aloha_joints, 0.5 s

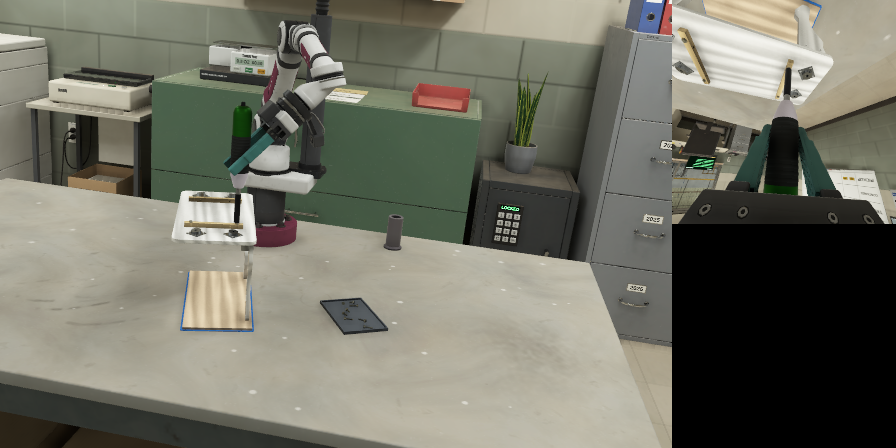R joints -28 31 74 -74 93 71, 493 63 317, 36 -62 -70, 86 50 0, 35. Camera 1778 473 669, -94 -15 -32, -19 98 9
[-0.483, 0.540, 1.297, -1.292, 1.617, 1.247, 0.44]

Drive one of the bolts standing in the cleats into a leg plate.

[-0.483, 0.543, 1.309, -1.288, 1.605, 1.262, 0.32]
